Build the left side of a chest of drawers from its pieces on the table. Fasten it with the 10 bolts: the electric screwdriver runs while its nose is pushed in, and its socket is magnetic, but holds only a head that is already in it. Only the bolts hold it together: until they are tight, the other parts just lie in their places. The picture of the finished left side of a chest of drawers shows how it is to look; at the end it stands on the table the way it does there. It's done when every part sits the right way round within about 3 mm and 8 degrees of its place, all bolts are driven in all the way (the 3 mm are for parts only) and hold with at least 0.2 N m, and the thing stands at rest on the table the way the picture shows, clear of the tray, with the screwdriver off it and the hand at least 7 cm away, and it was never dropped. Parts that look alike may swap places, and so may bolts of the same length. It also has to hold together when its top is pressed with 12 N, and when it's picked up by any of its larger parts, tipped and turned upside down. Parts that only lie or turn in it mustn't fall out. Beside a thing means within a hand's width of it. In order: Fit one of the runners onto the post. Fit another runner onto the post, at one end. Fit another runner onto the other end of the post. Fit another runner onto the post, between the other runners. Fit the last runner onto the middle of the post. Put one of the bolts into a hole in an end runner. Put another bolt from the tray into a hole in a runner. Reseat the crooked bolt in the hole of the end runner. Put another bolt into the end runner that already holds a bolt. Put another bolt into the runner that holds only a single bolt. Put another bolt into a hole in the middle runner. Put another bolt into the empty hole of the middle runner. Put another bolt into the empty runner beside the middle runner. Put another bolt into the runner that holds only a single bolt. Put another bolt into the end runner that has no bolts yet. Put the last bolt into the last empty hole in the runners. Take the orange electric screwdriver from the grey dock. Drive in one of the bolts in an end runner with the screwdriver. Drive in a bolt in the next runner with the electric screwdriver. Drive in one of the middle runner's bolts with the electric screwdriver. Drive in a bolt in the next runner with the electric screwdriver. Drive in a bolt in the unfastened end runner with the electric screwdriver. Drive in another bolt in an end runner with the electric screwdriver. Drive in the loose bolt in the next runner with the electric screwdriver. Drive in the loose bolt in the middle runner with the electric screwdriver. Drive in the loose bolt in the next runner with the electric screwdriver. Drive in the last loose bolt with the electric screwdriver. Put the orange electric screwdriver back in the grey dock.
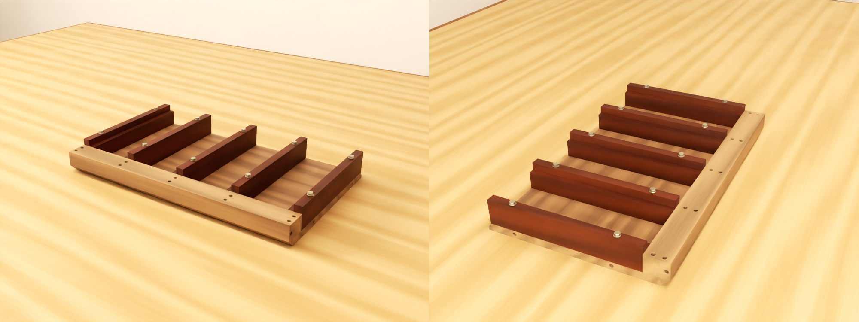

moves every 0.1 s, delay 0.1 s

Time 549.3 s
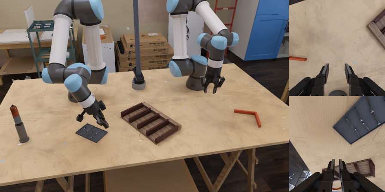C532 R453690482543589513466503594011 L595669535500600499400500505040

R462516505508460493500
R464522505509462494500
R472526504507471497500
R482526503505481499500
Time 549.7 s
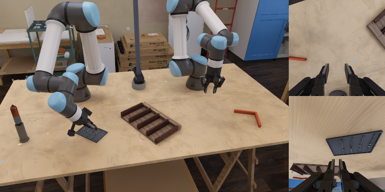C532 R438697484537582544422502563011 L595669535500600499400500505040

R492520501503491500500
R498512500501497501500
R500505500
hold
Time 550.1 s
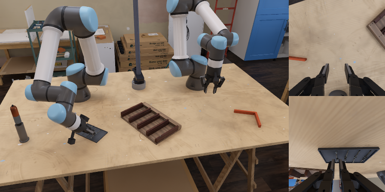C532 R435705484532580551415500553011 L595669535500600500400500505040

hold
hold
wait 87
R500501500
R500505499
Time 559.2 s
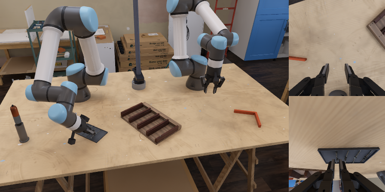C532 R435705484531580550415500553011 L595669535500600500400500505040

R500508499
R501508500
R501506500
R500504500
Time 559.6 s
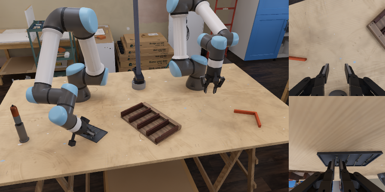C532 R435708484531580551415500553011 L595669535500600500400500505040

R500502500500500500489
R500501500
hold
hold
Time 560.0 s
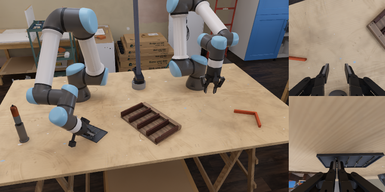C532 R435709484531580551415500553002 L595669535500600500400500505040

hold
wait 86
R501493500
R502483501
R513474502496498503500
